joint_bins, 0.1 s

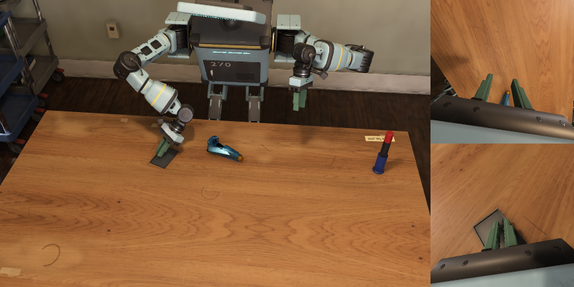R joints 129 32 -129 113 -130 88 -40, 534 -274 787, 47 -53 -71, -75 -66 0, 10. L joints 124 64 -66 124 89 -101 118, 467 300 1032, 35 1 -94, 81 -50 30, 40. Torso joints 355. Base. Camera 1875 181 2157, -72 -11 -69, -12 99 -3

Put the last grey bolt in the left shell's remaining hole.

128 128 128 128 128 128 128 24 128 128 128 128 128 128 128 94 128 128 128 128
